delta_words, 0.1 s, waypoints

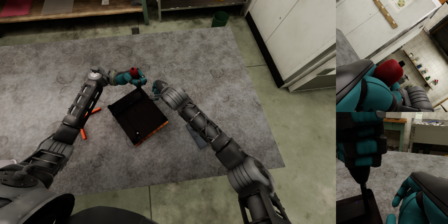R -80 643 348, -49 87 0, 2 1 100, 6, tips 18 32 107, 18 63 107, 7 43 74, -10 40 66. L -95 506 312, 71 -3 -70, -70 3 -71, 0, tips 35 -61 104, 20 -36 71, 5 -35 70, -10 -32 64. Base. Camera 738, 0 93 36, 100 0 0

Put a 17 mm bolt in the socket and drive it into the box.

R right 1 away 1 close 1t500500500i500499500m500500500r500500499 L up 11 away 1 tipaway 0t499498499i502490485m500492487r500490491 B500500500
